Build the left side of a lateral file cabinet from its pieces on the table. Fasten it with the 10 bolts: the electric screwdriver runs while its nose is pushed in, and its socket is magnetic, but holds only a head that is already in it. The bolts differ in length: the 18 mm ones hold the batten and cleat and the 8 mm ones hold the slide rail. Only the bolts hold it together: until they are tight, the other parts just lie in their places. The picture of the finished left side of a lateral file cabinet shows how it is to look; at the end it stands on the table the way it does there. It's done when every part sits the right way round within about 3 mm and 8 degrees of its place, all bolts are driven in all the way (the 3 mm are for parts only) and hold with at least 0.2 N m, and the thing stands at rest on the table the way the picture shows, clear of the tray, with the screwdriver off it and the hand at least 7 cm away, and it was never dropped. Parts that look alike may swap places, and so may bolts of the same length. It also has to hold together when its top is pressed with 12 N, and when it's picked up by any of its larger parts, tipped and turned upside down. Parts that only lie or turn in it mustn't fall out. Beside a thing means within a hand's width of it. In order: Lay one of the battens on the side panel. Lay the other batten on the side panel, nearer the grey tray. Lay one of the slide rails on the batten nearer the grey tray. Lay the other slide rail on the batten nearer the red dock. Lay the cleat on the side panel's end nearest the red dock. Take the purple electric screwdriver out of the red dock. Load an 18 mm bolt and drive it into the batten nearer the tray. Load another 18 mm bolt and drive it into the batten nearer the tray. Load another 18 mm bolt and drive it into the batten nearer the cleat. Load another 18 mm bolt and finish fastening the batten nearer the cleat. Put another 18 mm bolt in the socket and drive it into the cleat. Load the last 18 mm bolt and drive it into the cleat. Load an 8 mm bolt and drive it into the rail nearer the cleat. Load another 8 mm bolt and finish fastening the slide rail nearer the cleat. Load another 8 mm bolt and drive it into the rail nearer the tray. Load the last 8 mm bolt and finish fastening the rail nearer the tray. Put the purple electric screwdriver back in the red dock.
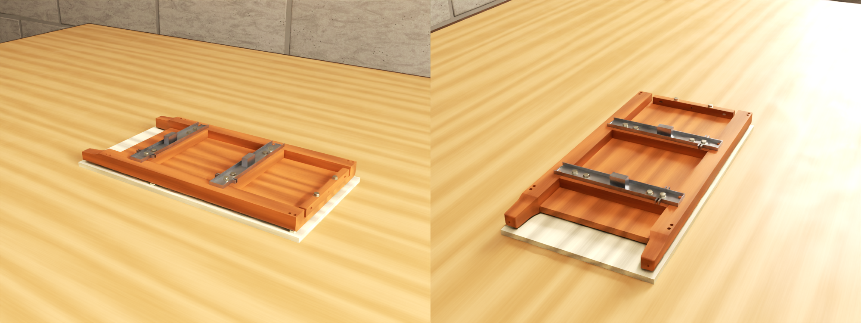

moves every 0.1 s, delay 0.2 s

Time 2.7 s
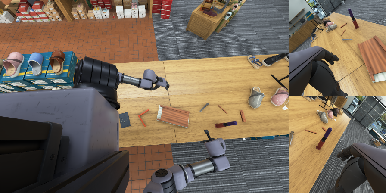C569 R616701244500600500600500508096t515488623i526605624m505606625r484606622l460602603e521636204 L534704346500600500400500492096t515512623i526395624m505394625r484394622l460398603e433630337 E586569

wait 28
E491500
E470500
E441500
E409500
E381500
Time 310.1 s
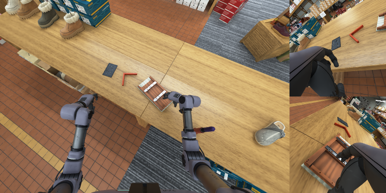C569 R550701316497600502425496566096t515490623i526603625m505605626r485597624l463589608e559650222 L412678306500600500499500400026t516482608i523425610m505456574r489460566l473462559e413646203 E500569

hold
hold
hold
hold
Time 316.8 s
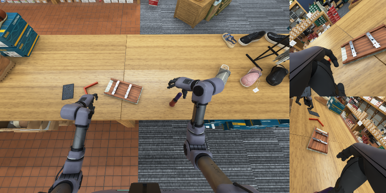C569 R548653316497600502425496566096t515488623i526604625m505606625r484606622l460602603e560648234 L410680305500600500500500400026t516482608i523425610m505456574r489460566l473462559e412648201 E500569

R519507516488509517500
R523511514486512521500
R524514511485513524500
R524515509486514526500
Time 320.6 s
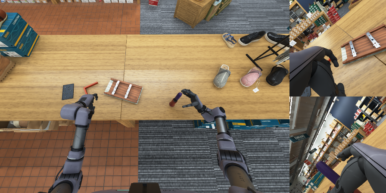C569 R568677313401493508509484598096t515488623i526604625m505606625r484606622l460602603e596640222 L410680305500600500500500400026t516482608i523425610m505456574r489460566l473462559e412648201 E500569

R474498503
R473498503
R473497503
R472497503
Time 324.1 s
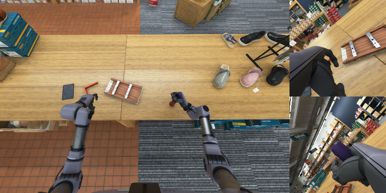C569 R541675316401493508509484598000t534561606i521539570m505538569r489535567l474533564e582648217 L410680305500600500500500400026t516482608i523425610m505456574r489460566l473462559e412648201 E500569

Ri501503493m500503493r500502491l499505488
Rt500502499i501504492r500503491l499506489
Rt500503498m500504492l499506487
Ri501505492r499504490l498507488
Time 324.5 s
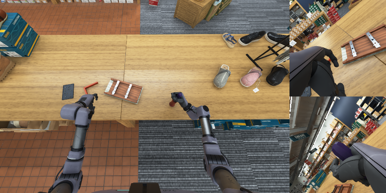C569 R541675316401493508509484598000t535562604i521538568m505538568r489534565l474533563e582648217 L410680305500600500500500400026t516482608i523425610m505456574r489460566l473462559e412648201 E500569

Ri501506492m500505492r499505490l498508487
Rr499505489
Ri501506492m500506492r499506489l498508487
hold
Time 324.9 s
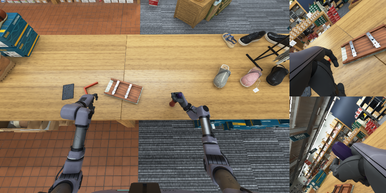C569 R541675316401492508509484598000t535563603i521539567m505538567r489534564l474533562e582648217 L410680305500600500500500400026t516482608i523425610m505456574r489460566l473462559e412648201 E500569

Rm500507491r499507488l498508486
hold
Rm500508491l498508486
Ri501506492l498508486
hold
Rl498508485
R502501500
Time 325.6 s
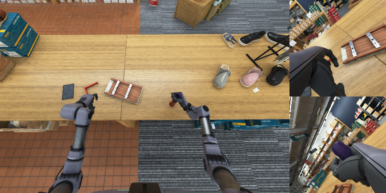C569 R541675316401492508509484598000t535563603i521539567m505538567r489534563l474532561e582648217 L410680305500600500500500400026t516482608i523425610m505456574r489460566l473462559e412648201 E500569

Rr499507488l498508485
hold
Rl498508485
Rr499507488
hold
Rl498508485
hold
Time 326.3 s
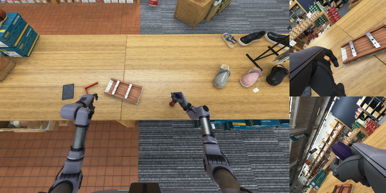C569 R541675316401492508509484598000t535563603i521538567m505538566r489534563l474532560e582648217 L410680305500600500500500400026t516482608i523425610m505456574r489460566l473462559e412648201 E500569

Rl498508484
Rm500509491
Rr499507488
hold
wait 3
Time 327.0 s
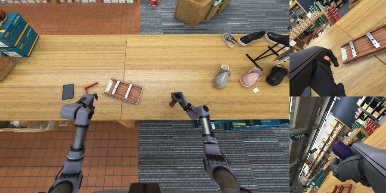C569 R541675316401492508509484598000t535563603i521538566m505538566r489533563l474531560e582648217 L410680305500600500500500400026t516482608i523425610m505456574r489460566l473462559e412648201 E500569

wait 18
Rr499507489
Ri501507493
hold
hold
hold
hold
hold
Lt500498500i500501500
R502495500 L495505498t500495500i500504500
R502485499 L485512494t500492500i499508499
R502472499 L474520490t500490500i499510500
R500460500 L466526489t500491500i499511500
R499453501 L462528489
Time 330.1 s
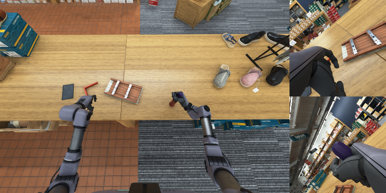C569 R546671322401493508509484598000t535563603i521538566m505538566r489533563l474531560e587648221 L410683309500600500499500400018t516476608i523431610m505456574r489460566l473462559e413647205 E500569

R499450501 L461528489t500496500i500505500
R493455497501499500500 L466524490t500496500i500504500
R485462492502497501500 L475519491t500505500i500502499
R474475487504494502500 L486511494t500501499i500505498m500500499r500499499l500500499
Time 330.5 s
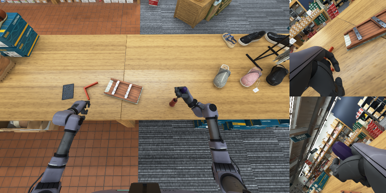C569 R541650316401493508509484598000t535563603i521538566m505538566r489533563l474531560e590646209 L390695298501600500500500400005t516468608i522440610m505456574r489460566l473462559e395639194 E500569

R463488481507490502500m500509492 L493506497500500501500t500497497i499507496m500500497r500500497l500500497
R457497478508487502500 Lt501492497i500508496
R457501479508487503500l498509485 Lm500500497r500500497
R458502479508487504500 Lt500496499i500501500m500500497r500500497l500500498
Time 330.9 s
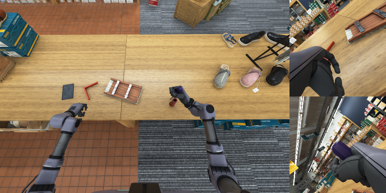C569 R532642315401490496498477597000t535563603i521538566m505538566r489533563l474531560e589648212 L388700302500600500499500400001t516467607i521447607m505456572r489460564l473462557e395636199 E500569

R458503477508486504500 Lt499501503i501492504m500500503r500500503l500500503
R457504476508486504500 Lt499502502
R456504476509485504500 Lt499502502
R459503478509485505500 Lt500501501
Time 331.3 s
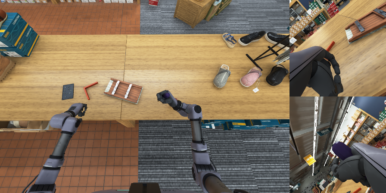C569 R510642298404485475482465592000t535564603i521539566m505538566r489533563l474531560e569652207 L384700296500600500500500400000t516463607i522446608m505456571r489460564l473462557e391636192 E500569

R463503482508486505500 Lm500500501
R472502486506488504500l498509486
R483501491505490503500
R492501496504494502500
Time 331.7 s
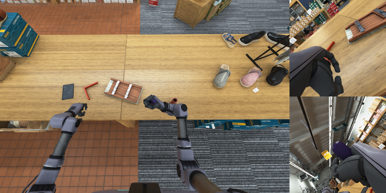C569 R493643288413481455468453582000t535564603i521539566m505538566r489533562l474531560e550653211 L384700296500600500500500400001t516465608i522442609m505456574r489460566l473462559e391636192 E500569

R497501499502497500500
hold
hold
hold
